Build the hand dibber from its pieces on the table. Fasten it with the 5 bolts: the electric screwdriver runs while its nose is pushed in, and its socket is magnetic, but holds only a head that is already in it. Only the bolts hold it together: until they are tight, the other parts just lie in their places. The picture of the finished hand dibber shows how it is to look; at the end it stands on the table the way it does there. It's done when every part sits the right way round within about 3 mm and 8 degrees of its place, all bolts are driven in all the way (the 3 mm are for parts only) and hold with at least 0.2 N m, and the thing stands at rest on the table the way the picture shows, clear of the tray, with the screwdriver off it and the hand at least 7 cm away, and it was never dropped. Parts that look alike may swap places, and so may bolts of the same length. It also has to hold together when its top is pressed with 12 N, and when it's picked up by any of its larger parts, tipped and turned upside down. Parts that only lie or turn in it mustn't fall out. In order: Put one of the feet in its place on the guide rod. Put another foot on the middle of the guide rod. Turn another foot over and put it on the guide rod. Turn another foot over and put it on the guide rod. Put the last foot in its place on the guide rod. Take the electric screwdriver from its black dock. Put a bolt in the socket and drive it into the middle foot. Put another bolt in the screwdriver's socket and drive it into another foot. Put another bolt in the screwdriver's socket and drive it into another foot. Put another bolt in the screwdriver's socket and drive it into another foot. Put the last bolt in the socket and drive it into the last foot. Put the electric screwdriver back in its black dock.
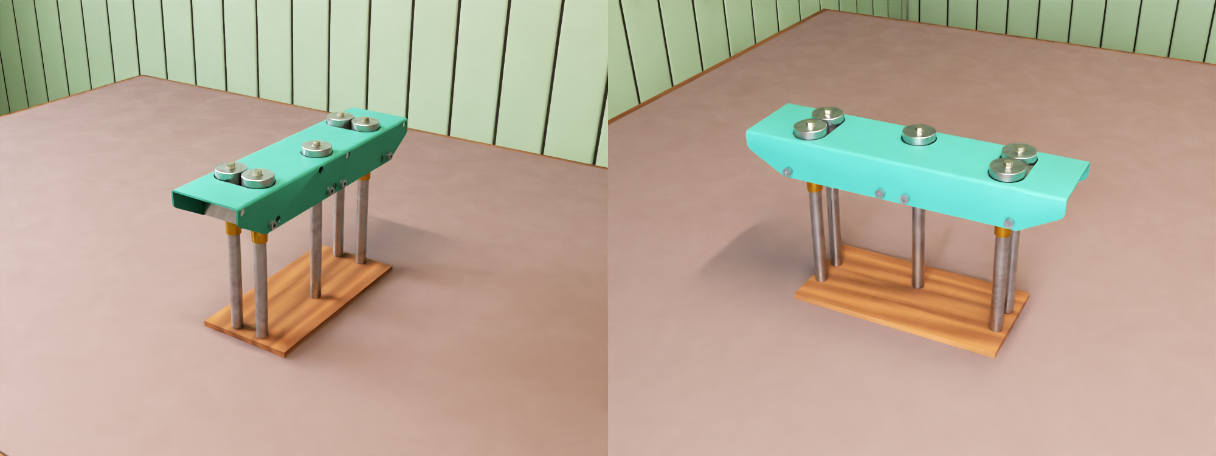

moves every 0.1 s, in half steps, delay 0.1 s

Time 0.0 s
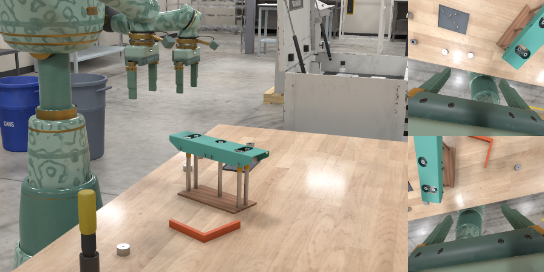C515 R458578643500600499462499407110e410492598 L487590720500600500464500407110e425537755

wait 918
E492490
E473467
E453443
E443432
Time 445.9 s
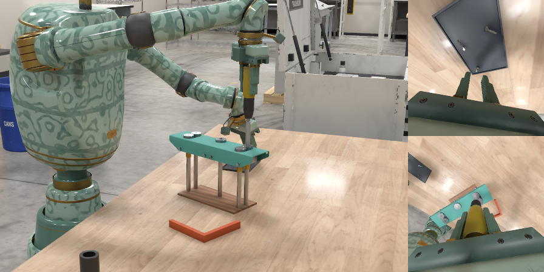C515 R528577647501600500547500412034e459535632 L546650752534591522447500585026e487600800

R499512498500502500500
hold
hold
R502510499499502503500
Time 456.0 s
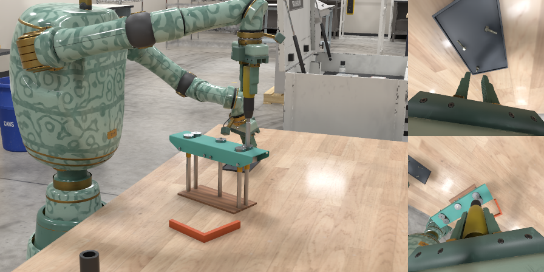C515 R528577647501600500545499411034e459535632 L546650752534591522447500585026e487600800

hold
hold
hold
hold
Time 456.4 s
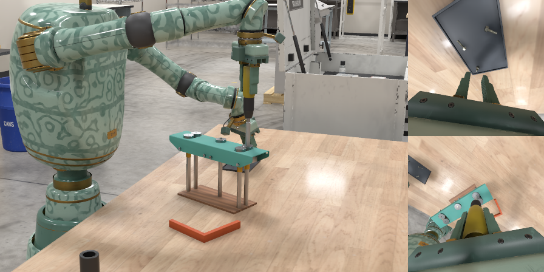C515 R528577647501600500545499411034e459535632 L546650752534591522447500585026e487600800

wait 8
L500502500500500500484
R500500500 L503504501
R500496500 L503512503500502500500
R499488498 L506522504
R499480498 L507524508
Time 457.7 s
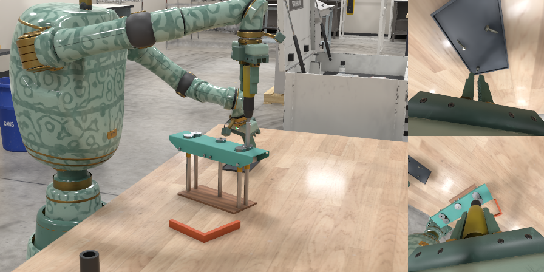C515 R528577647501600500545499411034e459535632 L547652752534591521448500585010e487600800

R500472500 L507520506
R499476503 L504514505
R498486501 L503512503
R498492501 L503508501
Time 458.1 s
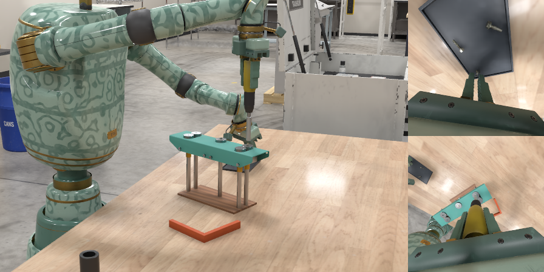C515 R528573647501600500545499411034e459533634 L549656753534591521448500585010e487601799

R498494501 L501504502
hold
hold
L500500500500502500490
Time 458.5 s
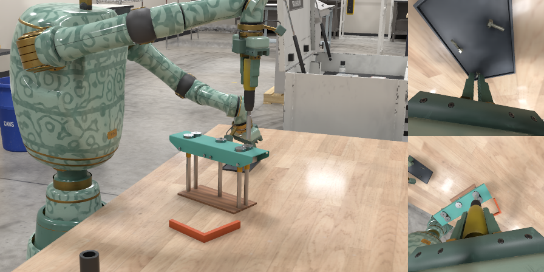C515 R528572647501600500545499411034e459532634 L549658754534591521448500585010e487601799

hold
hold
hold
hold
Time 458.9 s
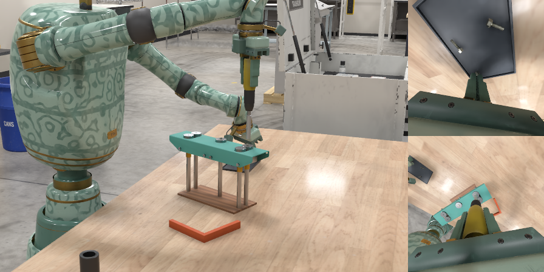C515 R528572647501600500545499411034e459532634 L549658753535591521449500586003e487601799

hold
hold
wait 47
R494496500502502499500 L497496499
R489496500506504498500 L497492499
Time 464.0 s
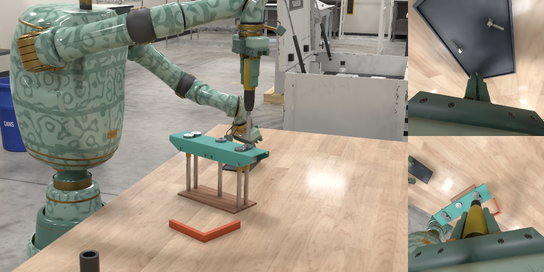C515 R528572647501600500545499411034e459532634 L549658753535591521449500586003e487601799

R470494501515510494500 L497480499
R448492503525520492500 L494466496497498499500
R425486506538528492500 L484454481494494502500
R409482510546534492500 L473446463491490506500
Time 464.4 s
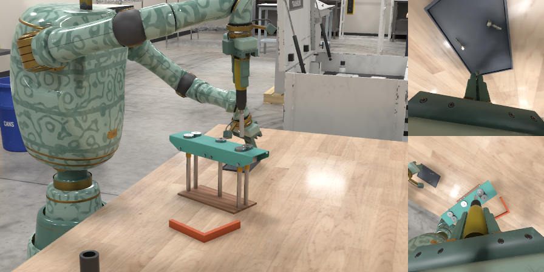C515 R522572647506599509538506408034e453532621 L549654753535591520448501586003e487600800

R401482511552534495500 L459444445486486508500
R397484511555534498500 L446442433482484509500
R397482512554532500500 L441442426481482512500
R404482512553530503500 L443444426482482514500
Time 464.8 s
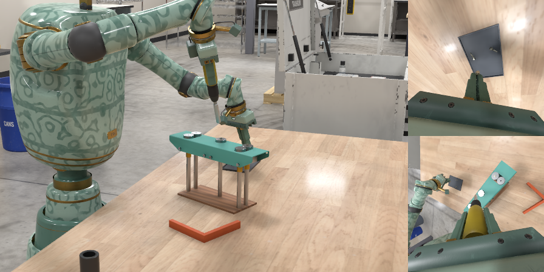C515 R500569650519587545512543411034e431539595 L539641740528595513439507579003e489599797

R423488513545524504500 L442444424482480514500
R447494512531514503500 L442442428484480513500
R472496511519508503500 L444442429484480515500
R490498508 L445442427482480515500
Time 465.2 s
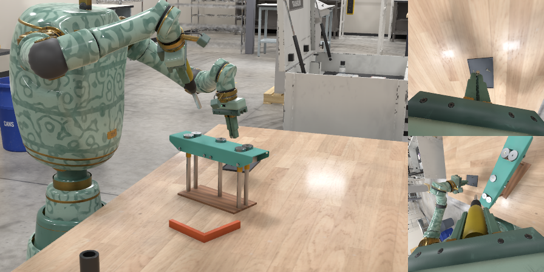C515 R485567653526572564499567425034e412547585 L526629724518598504427511568003e495595789

L442442424482482515500
R498500501502500499500 L442442424485482517500e526464451
R498498501 L440440423485480517500
L440442423485480517500
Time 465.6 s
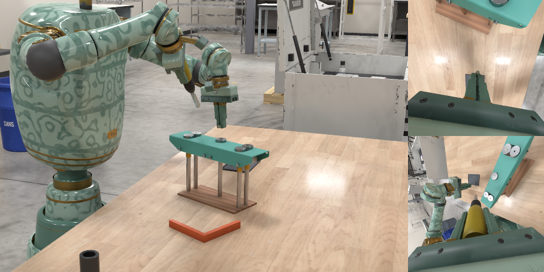C515 R485567653526571565497568427034e410547584 L514617708507600494417510555003e502587780

L441444426485480517500
L441444426486480518500e512472444
L446450433488484518500
L457460444491486514500
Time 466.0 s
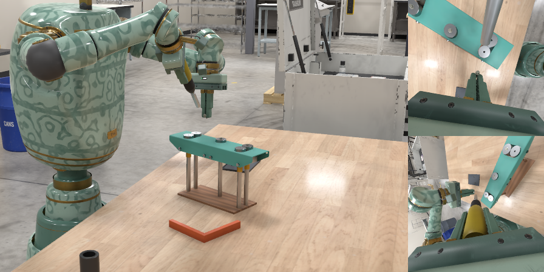C515 R485567654526571565497568427034e410547584 L502605692497599484409504542003e506579768

R498496501 L470472462493490509500
L484484481495496504500
L493494494
L497498499
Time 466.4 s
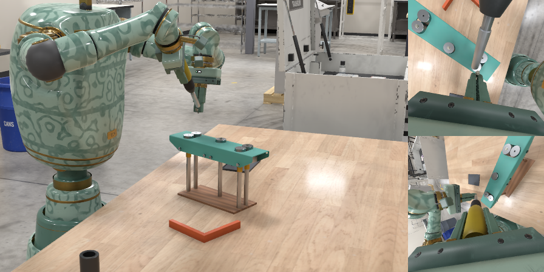C515 R485567654526571565497568427034e410548584 L496600685492598480407500536003e506575762

hold
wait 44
R493500505
R490504508
R488506509
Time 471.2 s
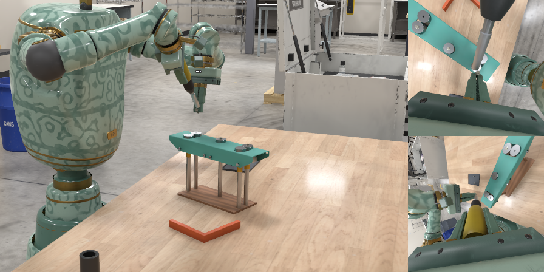C515 R484567654526571565497568427034e410548584 L496600685492598480407500536003e506575761

R492506507
R497506508 L498498501
R500504506499498498500
R500502506495484487500e503500501
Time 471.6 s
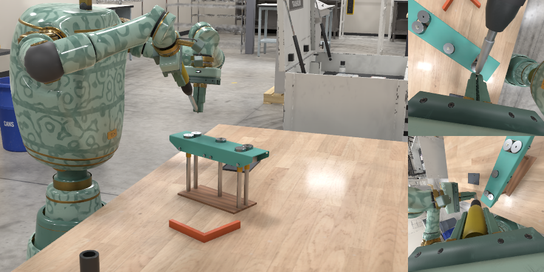C515 R483569656526571565498568427034e409548584 L496600685492598480407500536003e506575761

R500500504491470471500
R499500503486458460500
R498502501483454457500
R501500502485460461500
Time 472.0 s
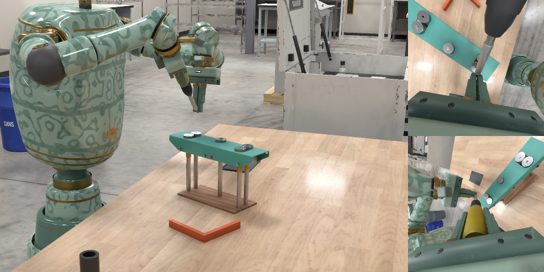C515 R483570656526571566531559425034e410550584 L496600685492598479407500536003e506575761

R501498502490472474500
R498498501501504504500
R496498501513538534500
R497498503520556552500
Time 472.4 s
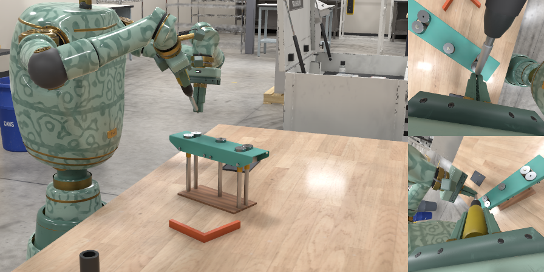C515 R483571656526570566541553426034e411552584 L496600685492598480407500536003e506575761

R499496503523562558500
R500496500523564560500
R500498500523564560500 L501498502
R497496499522560556500
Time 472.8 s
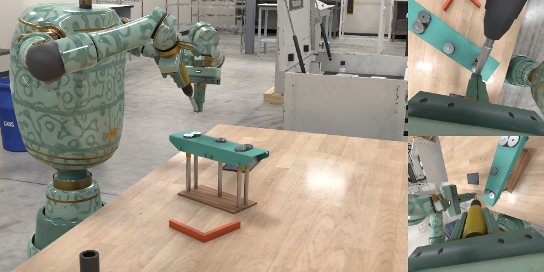C515 R484570657526571566479570432034e410548584 L496600685492598479407500536001e506575761

R498496501518548545500e496476500
R498498501504508509500
R498498501488466470500
R498496501480446448500
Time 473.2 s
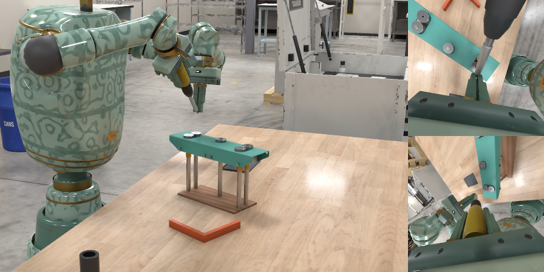C515 R484570657526571566454569444034e409545584 L496600685492598479407500537002e507575761

R496498501477438442500
R498498501477434442500
R500500500477436442500
R498500501479440446500
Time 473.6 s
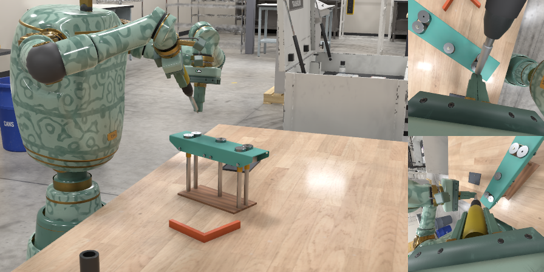C515 R484570657526571565516564425034e410549584 L496600685492598480407500537000e507575761

R498500501481448452500
R498498501488468470500
hold
hold
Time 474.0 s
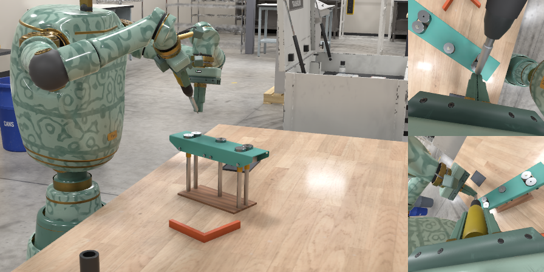C515 R484571656527571566555545429034e411553584 L496600685492598480407500536001e507575761

hold
hold
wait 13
R497494497
R496492495
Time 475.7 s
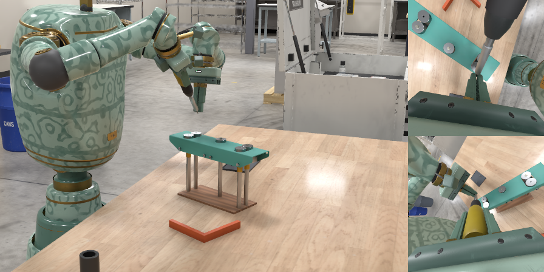C515 R484571656526571566554545429034e411553584 L496600685492598480407500536003e507575761

hold
R499496498502506506500
R501498502510526524500
R499500503517546543500
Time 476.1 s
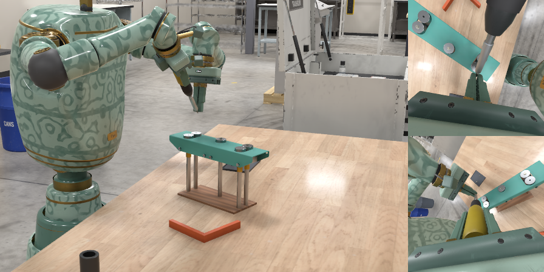C515 R483570656526571565549548428034e411552584 L496600685492598480407500536003e507575761

R499500503523558553500
R499500503525562557500
R500498504523562560500
R500498504523564560500
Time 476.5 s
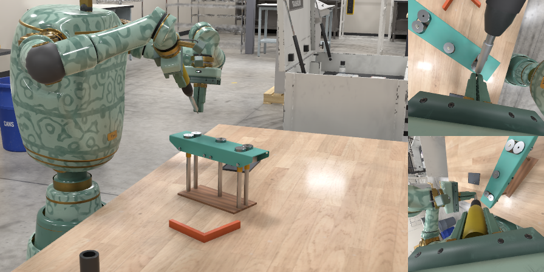C515 R484570656526571566492569428034e410549584 L496600685492598480407500536003e507575761

R500500504521558554500
R499500503515542537500
R498498501499498498500
R497498499486462465500
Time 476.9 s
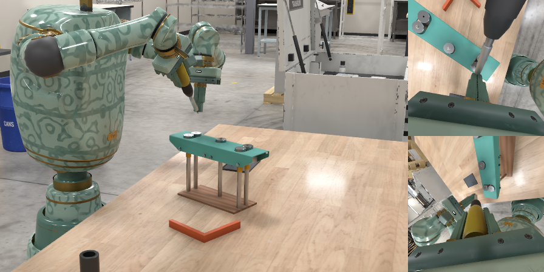C515 R484570657526571565448567448034e410546584 L496600685492598480407500537000e507575761

R500498500480444448500
R500498500477436440500e504514500
R498498501477436440500
R496498501477438442500
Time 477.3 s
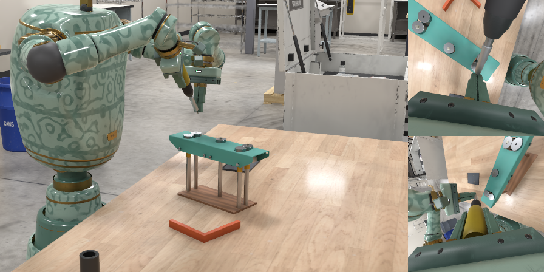C515 R484570657526571566503567426034e410549584 L496600685492598480407500536002e507575761

R498500501479442446500
R501500502482450455500
R499498503490472474500
hold
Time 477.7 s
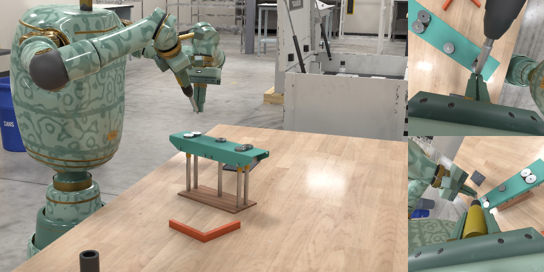C515 R484571656526571565553546429034e412553584 L496600685492598480407500536002e507575761

hold
R498498501503500501500
hold
hold
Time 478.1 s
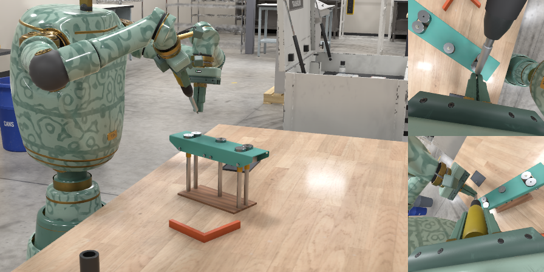C515 R484571656527571565554545429034e411553584 L496600685492598480407500536002e507575761

hold
hold
hold
hold
hold
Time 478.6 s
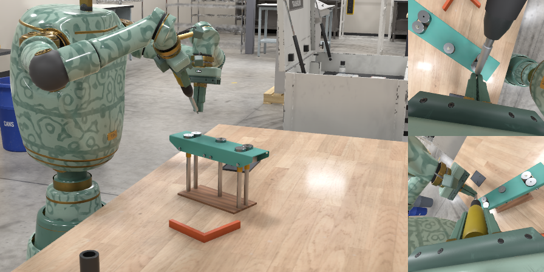C515 R484571656527571565554545429034e411553584 L496600685492598480407500537002e507575761

hold
hold
hold
hold
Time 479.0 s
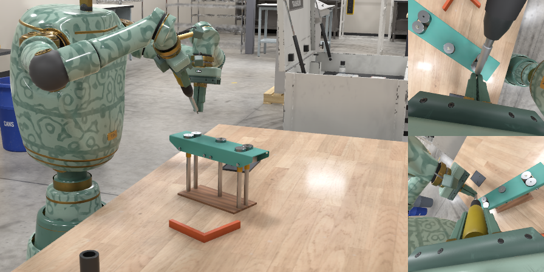C515 R484571656527571565554545429034e411553584 L496600685492598480407500537002e507575761

R498498501502498499500
hold
hold
hold
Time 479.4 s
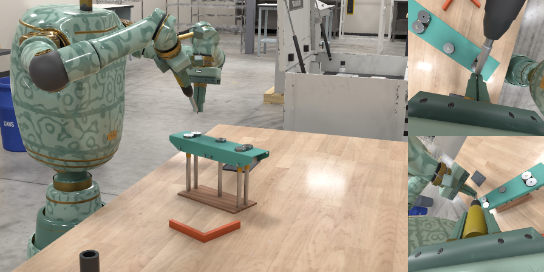C515 R484571656526570566555545430034e411553584 L496600685492598480407500536002e507575761

hold
hold
hold
hold
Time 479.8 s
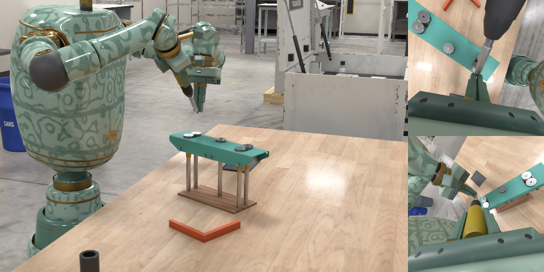C515 R484571656527571566555545429034e411553584 L496600685492598480407500537002e507575761

hold
hold
hold
hold
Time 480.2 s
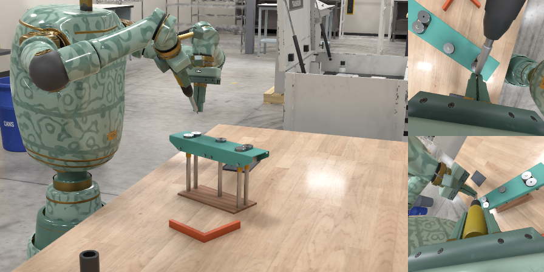C515 R484571656527571566555545430034e411553584 L496600685492598480407500537002e507575761

hold
hold
hold
hold
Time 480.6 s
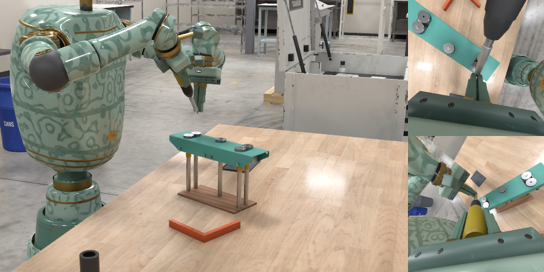C515 R484571656527571566555545429034e411553584 L496600685492598480407500537002e507575761

hold
hold
hold
hold
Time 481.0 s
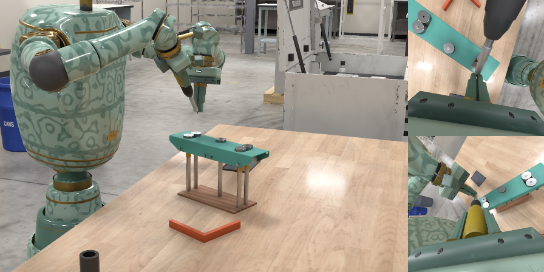C515 R484571656526571566555545430034e411553584 L496600685492598480407500536002e507575761

hold
hold
hold
hold
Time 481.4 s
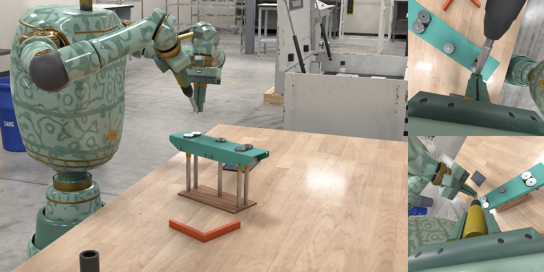C515 R484571656527571566555545429034e411553584 L496600685492598480407500537002e507575761

hold
hold
hold
hold
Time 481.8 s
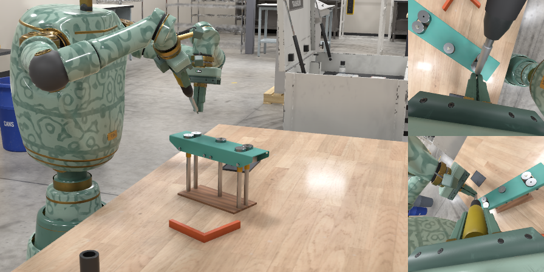C515 R484571656527571566555545429034e411553584 L496600685492598480407500537002e507575761

hold
hold
hold
hold
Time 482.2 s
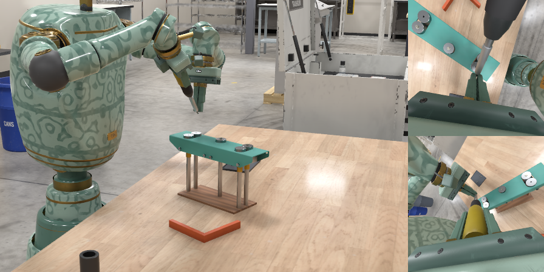C515 R484571656527571566555545429034e411553584 L496600685492598480407500537002e507575761

R499498503500500500500
R499496503
hold
hold
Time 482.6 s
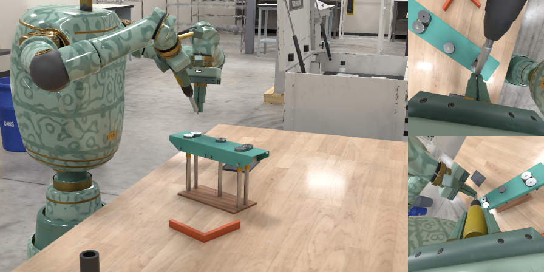C515 R484571656526571565555545429034e412553584 L496600685492598480407500536002e507575761

R498498501
hold
hold
R498498501502500499500
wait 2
